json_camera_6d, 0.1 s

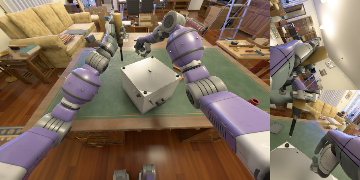R 29 -201 530, -21 63 75, -68 -64 35, 1, tips 17 35 106, 18 59 108, 7 43 74, -10 40 66. L -24 -290 390, 87 -49 -8, 38 74 -55, 0, tips 66 -95 79, 21 -31 78, 5 -27 63, -11 -27 54. Base. Head -2 51. Camera 535, 0 -63 -78
{"right": {"position": [0.029, -0.201, 0.530], "rotation": [-0.698, 0.438, -0.566, -0.684, -0.643, 0.346], "gripper": 0.001, "thumb": [0.017, 0.035, 0.106], "index": [0.018, 0.059, 0.108], "middle": [0.007, 0.043, 0.074], "ring": [-0.010, 0.040, 0.066]}, "left": {"position": [-0.024, -0.290, 0.390], "rotation": [-0.330, -0.451, -0.830, 0.376, 0.743, -0.553], "gripper": 0.000, "thumb": [0.066, -0.095, 0.079], "index": [0.021, -0.031, 0.078], "middle": [0.005, -0.027, 0.063], "ring": [-0.011, -0.027, 0.054]}, "base": [0.000, 0.000, 0.000], "head": [-0.029, 0.890]}

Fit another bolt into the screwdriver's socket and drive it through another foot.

{"right": {"position": [0.029, -0.202, 0.531], "rotation": [-0.698, 0.438, -0.566, -0.684, -0.642, 0.346], "gripper": 0.001, "thumb": [0.017, 0.035, 0.106], "index": [0.018, 0.059, 0.108], "middle": [0.007, 0.043, 0.074], "ring": [-0.010, 0.040, 0.066]}, "left": {"position": [-0.024, -0.290, 0.390], "rotation": [-0.326, -0.453, -0.830, 0.376, 0.743, -0.553], "gripper": 0.000, "thumb": [0.064, -0.095, 0.080], "index": [0.021, -0.032, 0.073], "middle": [0.005, -0.029, 0.061], "ring": [-0.011, -0.029, 0.051]}, "base": [-0.001, -0.009, 0.000], "head": [-0.032, 0.889]}
